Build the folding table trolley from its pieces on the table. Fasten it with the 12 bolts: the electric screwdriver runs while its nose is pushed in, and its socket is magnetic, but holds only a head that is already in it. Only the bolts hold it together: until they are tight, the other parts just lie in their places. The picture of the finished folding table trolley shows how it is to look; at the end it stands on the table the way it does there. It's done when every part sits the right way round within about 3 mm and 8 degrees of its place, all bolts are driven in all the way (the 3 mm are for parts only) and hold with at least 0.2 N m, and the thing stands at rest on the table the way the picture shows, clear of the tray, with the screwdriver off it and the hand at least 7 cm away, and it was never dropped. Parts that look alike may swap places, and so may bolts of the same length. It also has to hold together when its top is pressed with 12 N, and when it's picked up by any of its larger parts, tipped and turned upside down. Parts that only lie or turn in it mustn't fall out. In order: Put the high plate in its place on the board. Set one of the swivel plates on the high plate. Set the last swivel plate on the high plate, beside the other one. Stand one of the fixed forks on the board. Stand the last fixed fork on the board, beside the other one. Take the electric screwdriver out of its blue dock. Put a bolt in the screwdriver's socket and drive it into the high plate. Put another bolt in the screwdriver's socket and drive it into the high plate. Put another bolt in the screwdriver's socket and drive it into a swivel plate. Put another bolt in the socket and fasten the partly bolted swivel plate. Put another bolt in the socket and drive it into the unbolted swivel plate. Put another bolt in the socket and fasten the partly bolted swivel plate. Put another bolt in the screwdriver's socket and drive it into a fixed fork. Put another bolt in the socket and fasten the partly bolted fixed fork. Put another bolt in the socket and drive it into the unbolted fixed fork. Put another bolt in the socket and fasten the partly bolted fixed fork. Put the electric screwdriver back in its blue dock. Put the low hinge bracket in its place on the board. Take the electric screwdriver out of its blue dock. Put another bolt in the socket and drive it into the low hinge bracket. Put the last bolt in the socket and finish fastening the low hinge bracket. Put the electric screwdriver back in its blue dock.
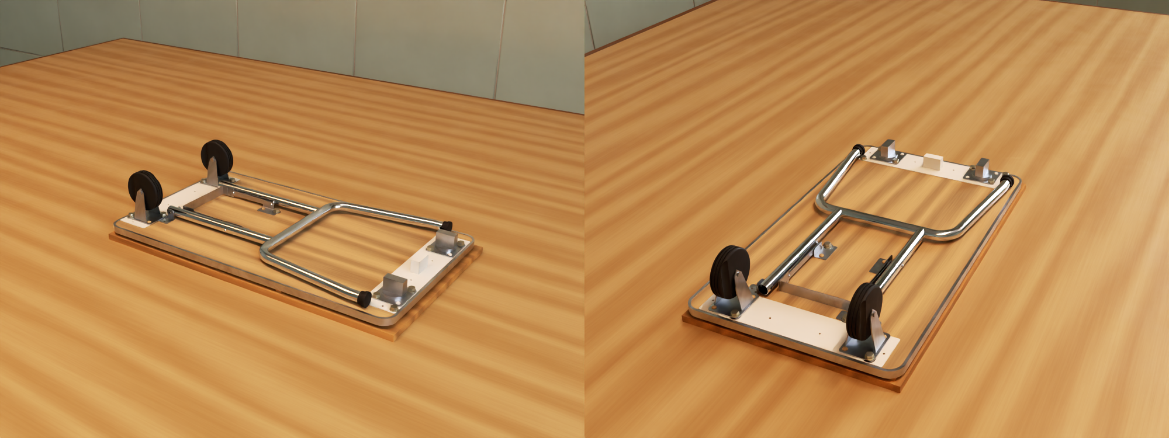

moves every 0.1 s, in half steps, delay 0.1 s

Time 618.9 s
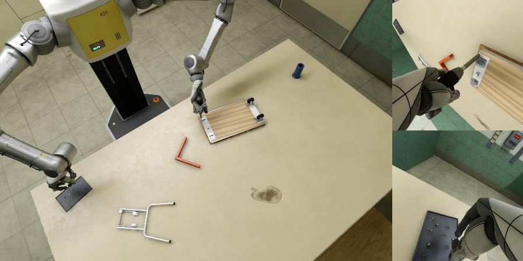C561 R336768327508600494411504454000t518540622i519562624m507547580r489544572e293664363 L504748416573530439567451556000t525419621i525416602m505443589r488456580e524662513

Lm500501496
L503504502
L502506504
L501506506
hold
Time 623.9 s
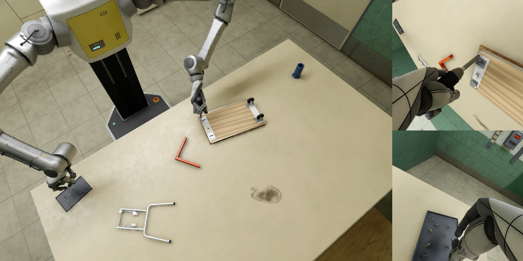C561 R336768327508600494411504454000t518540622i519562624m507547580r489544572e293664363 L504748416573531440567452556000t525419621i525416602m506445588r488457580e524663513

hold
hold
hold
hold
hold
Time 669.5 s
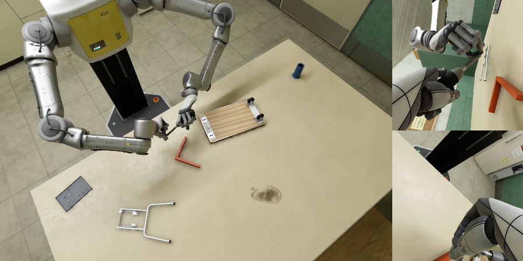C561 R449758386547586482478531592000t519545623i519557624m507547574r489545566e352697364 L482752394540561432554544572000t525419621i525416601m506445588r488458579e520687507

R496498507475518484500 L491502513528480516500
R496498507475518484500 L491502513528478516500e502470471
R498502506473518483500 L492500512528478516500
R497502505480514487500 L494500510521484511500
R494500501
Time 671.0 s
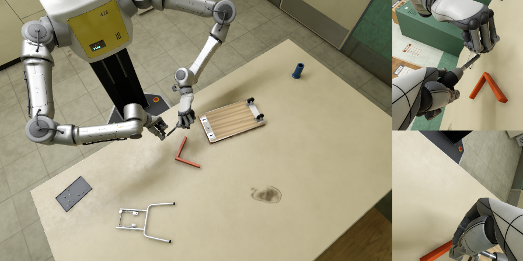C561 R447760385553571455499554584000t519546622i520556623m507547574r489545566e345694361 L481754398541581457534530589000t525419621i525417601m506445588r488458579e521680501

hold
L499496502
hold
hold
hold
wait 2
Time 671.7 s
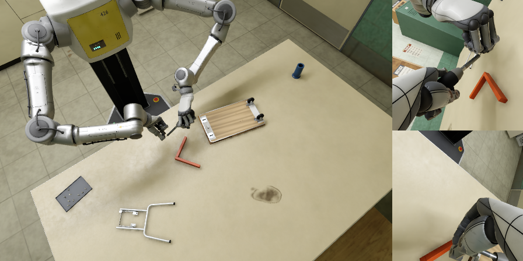C561 R447760385553571455499554584000t519546622i520556623m507547574r489545566e345694361 L481754398541581457534530589000t525419621i525417601m506445588r488458579e521680502

hold
hold
hold
hold
hold
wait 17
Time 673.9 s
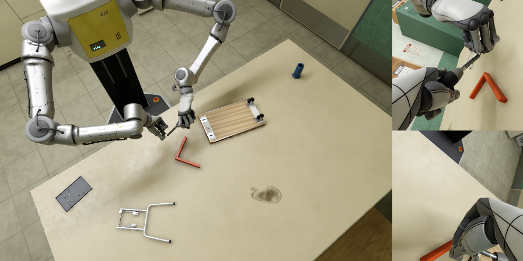C561 R447760385553571455499554584000t519546622i520556623m507547574r489545566e345694361 L481754398541581457534530589000t525419621i525417601m506445588r488458579e521680502

hold
hold
hold
hold
hold
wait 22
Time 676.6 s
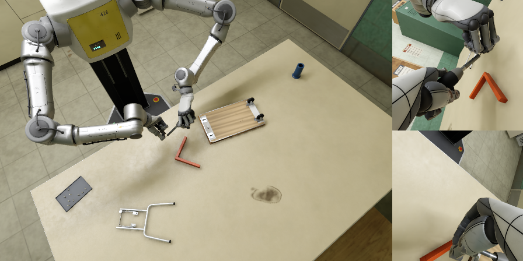C561 R447760385553571455499554584000t519546622i520556623m507547574r489545566e345694361 L481754398541581457534530589000t525419621i525417601m506445588r488458579e521680502

hold
hold
hold
hold
hold
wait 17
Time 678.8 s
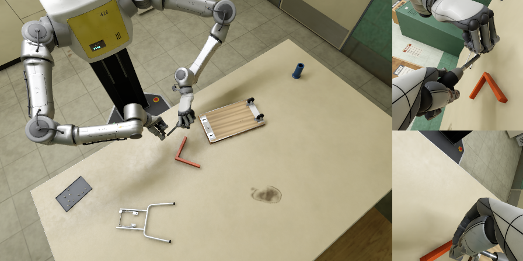C561 R447760385553571455499554584000t519546622i520556623m507547574r489545566e345694361 L481754398541581457534530589000t525419621i525417601m506445588r488458579e521680502

hold
hold
hold
hold
hold
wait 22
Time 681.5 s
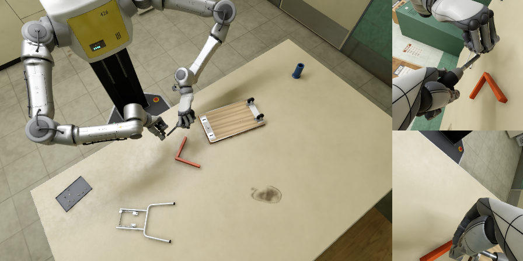C561 R447760385553571455499554584000t519546622i520556623m507547574r489545566e345694361 L481754398541581457534530589000t525419621i525417601m506445588r488458579e521680502

hold
hold
hold
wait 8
R492496502 L502492504
R473492504t500499500i500501500m500500502r500499502 L516482515
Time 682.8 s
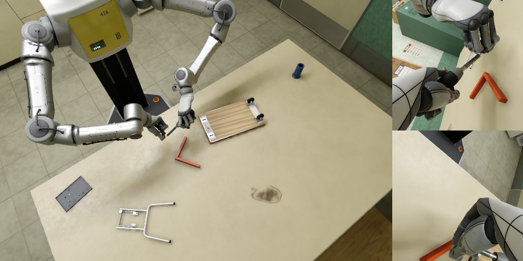C561 R447760385553571455499554584000t519546622i520556623m507547574r489545566e345694361 L481754398541581457534530589000t525419621i525417601m506445588r488458579e521680502

R451486502501496503500t499496500i499504500r500499504 L532468525504506493500e512456526
R431482489507484514500t499494500i499505500m500501504r500499505e456476486 L545456534513516475500
R418482472514474526500m500500502 L553450536520526461500
R416482456516466531500i500502501m500500502r500500502 L554452534522530450500
R416486449513462535500m500500502 L548458536523532446500
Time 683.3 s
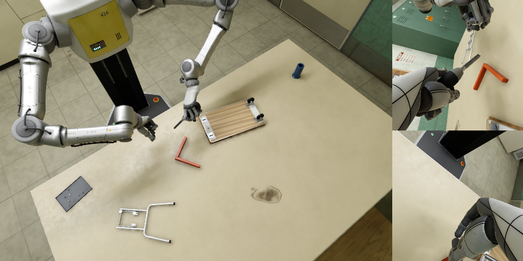C561 R432757383550578464485549586000t518541622i519561623m507548578r489543570e335689359 L491746405549576458548516586000t525419621i525417601m506445588r488458579e523665508

R420484447512462534500t500499500 L546462536519534444500e495418504
R423486446507462533500m500500502 L544470535517532444500
R424488444504462531500 L539480532511530445500e498472518
R424492444501462529500 L532494528508528450500e501506529
R425494443500462526500 L526506522505524456500
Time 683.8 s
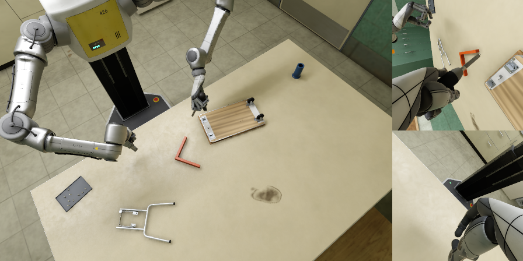C561 R410754369533593487443531576000t518539622i519562624m507547580r489544571e330681357 L504737414570551450568472567000t525419621i525417601m506445588r488458579e523647513

R423496442498464525500 L518518516502520463500
R422496440497464524500 L509532508501512479500
R422496440494462520500 L502538504500504493500
R420496439494462517500 L499534502
R419500441495462516500 L499522502
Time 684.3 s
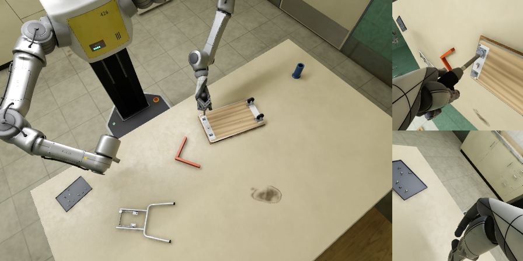C561 R389753353517598494416517551000t518539622i519562624m507547580r489544571e327674356 L509743416573532440567452556000t525419621i525417601m506445588r488458579e523654514

R422502443493460515500 L496508502
R425502443492460512500 L496500502
R423504442494460510500 L497498501502502501500
R422506440495460508500
R420508439493460507500 L499496502500500500500
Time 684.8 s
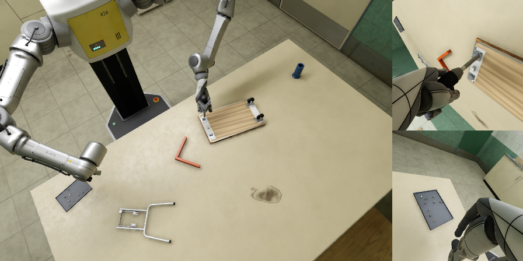C561 R368754337508600494402509516000t518539622i519562624m507547580r489544571e317667356 L509746416573532439568452556000t525419621i525417601m506445588r488458579e523656513

R420510439494458506500
R425512443496458502500
R431514444496460502500
R440518452496462502500
R451522462497466501500
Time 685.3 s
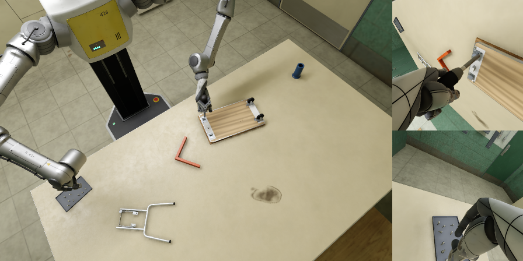C561 R348758321506600494403505478000t518539622i519562624m507547580r489544571e304663359 L509746416573532439567452556000t525419621i525417601m506445588r488458579e523656513

R464530475498474499500
R478534486498482499500
R490532494
R496524500 L499498502
R499512502
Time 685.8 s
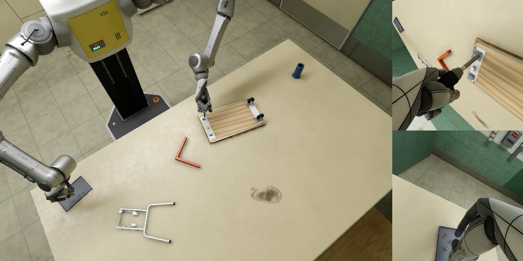C561 R339767314508600494409505458000t518539622i519562624m507547580r489544571e299665360 L509746416573532439567452556000t525419621i525417601m506445588r488458579e523656513

hold
hold
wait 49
L498498503
hold
L500498504
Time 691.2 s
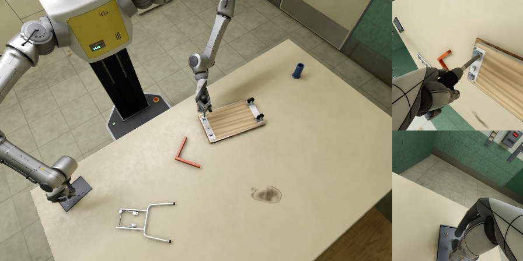C561 R339768314508600494409505458000t518539622i519562624m507547580r489544571e299666360 L509746416573532439567452556000t525419621i525417601m506445588r488458579e523656513

hold
L501500503
hold
hold
L496498502
L498498503
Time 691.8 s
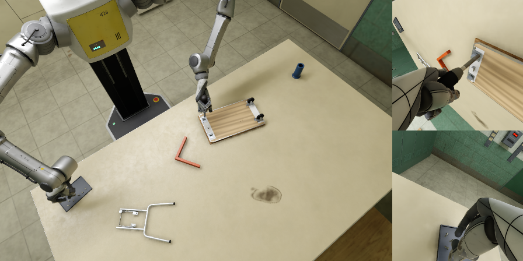C561 R339768314508600494409505458000t518539622i519562624m507547580r489544571e299666360 L510746417573532439567452556000t525419621i525417601m506445588r488458579e523657514

L501498503
hold
L497498501
L498498503
hold
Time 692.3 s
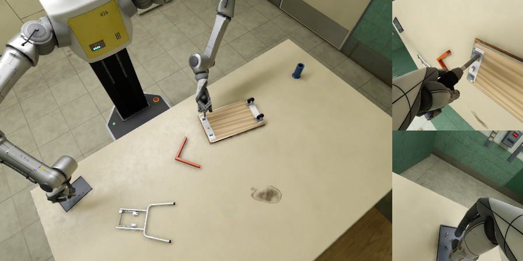C561 R339768314508600494409505458000t518539622i519562624m507547580r489544571e299666360 L509747417573532439567452556000t525419621i525417601m506445588r488458579e523657513

L499498502
hold
L497498501
L496498502
L498498503
L500498504
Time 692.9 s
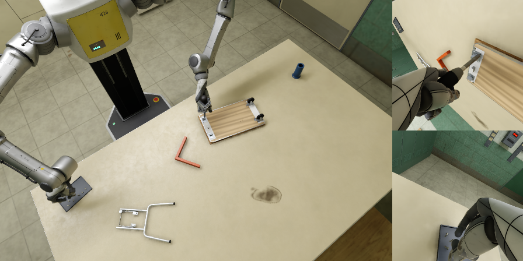C561 R339768314508600494409505458000t518539622i519562624m507547580r489544571e299666360 L509747417573532439567452556000t525419621i525417601m506445588r488458579e523657513

hold
L499498502
hold
hold
hold
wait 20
